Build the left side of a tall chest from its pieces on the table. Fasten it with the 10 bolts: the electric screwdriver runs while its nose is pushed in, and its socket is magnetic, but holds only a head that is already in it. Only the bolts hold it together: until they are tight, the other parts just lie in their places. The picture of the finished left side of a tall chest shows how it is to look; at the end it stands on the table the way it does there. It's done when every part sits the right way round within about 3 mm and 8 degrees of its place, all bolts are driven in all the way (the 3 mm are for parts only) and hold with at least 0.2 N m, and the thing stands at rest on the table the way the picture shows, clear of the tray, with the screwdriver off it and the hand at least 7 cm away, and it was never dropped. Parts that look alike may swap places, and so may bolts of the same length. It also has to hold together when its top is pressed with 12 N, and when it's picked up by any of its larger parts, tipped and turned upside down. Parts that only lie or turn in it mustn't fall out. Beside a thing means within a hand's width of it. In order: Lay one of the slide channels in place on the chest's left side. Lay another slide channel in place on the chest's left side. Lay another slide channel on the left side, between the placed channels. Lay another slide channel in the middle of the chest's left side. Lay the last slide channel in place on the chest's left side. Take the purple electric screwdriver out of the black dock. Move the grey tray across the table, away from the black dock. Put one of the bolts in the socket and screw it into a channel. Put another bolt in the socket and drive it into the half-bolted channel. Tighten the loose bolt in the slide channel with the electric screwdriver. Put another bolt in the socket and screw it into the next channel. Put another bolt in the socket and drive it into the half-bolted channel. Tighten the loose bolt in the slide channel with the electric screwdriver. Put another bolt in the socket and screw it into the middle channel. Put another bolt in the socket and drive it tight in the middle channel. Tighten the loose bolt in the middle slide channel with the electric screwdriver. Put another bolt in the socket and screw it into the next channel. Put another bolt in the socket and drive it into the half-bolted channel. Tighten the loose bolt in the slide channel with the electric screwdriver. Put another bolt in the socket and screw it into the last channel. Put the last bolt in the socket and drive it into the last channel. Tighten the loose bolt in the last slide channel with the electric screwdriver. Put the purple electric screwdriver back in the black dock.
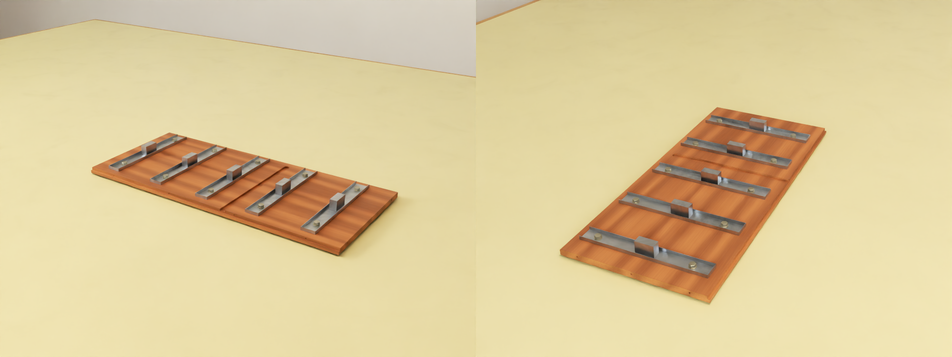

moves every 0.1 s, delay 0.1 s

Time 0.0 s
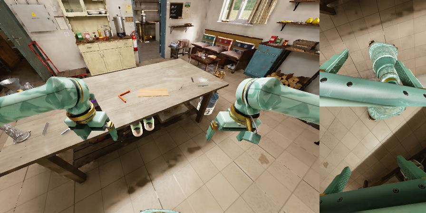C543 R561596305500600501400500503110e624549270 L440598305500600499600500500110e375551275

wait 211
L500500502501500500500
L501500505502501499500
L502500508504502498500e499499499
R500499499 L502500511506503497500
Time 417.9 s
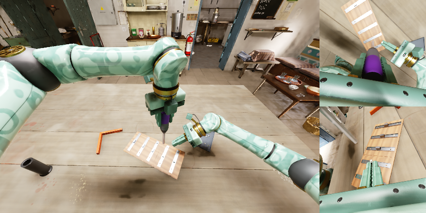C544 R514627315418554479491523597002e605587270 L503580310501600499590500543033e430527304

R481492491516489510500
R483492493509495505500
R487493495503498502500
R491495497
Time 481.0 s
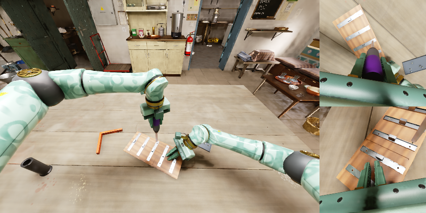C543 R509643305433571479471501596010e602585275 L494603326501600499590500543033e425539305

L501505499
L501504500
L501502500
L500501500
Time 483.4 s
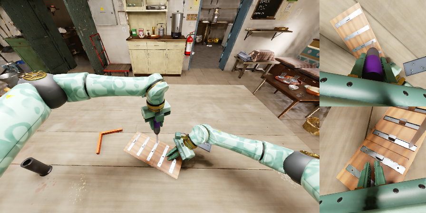C543 R509643305433571479471501596010e602585275 L495606325501600499590500543033e425541306

L500501500
hold
hold
hold
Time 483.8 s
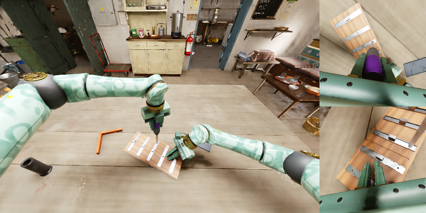C543 R509643305433571479471501596010e602585275 L495607325500600499590500543033e425542306

hold
hold
hold
hold
hold
hold
hold
hold
hold
L500500500
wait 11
L500502500
L500505500
L501506500
hold
hold
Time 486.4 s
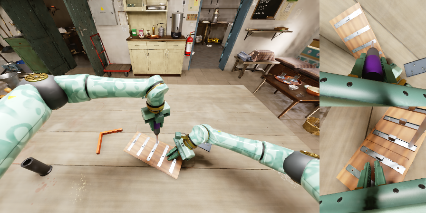C543 R509643305433571479471501596010e602585275 L495608325500600499590500543033e426542306

hold
hold
hold
hold
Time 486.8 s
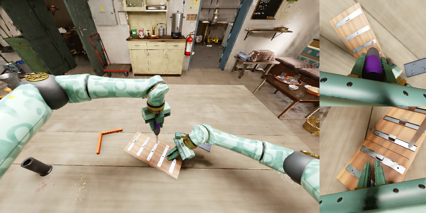C543 R509643305433571479471501596010e602585275 L495608325500600499590500543033e426542306

hold
hold
hold
L500503500
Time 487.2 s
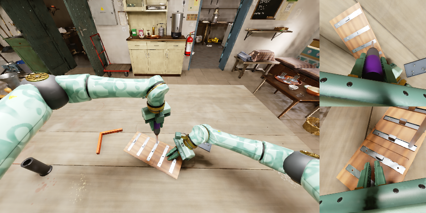C543 R509643305433571479471501596010e602585275 L495608325500600499590500543033e426542306

hold
hold
hold
L500502500
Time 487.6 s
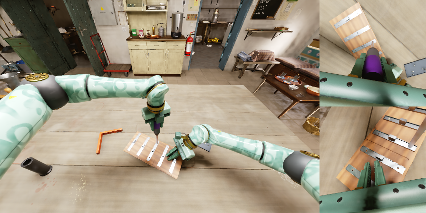C543 R509643305433571479471501596010e602585275 L495608325500600499590500543033e426542306

L500500500
L500499500
hold
hold
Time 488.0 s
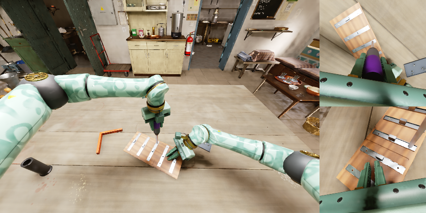C543 R509643305433571479471501596010e602585275 L495608325500600499590500543033e426542306

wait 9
L501500500
L501495500
L501488500
L500481501
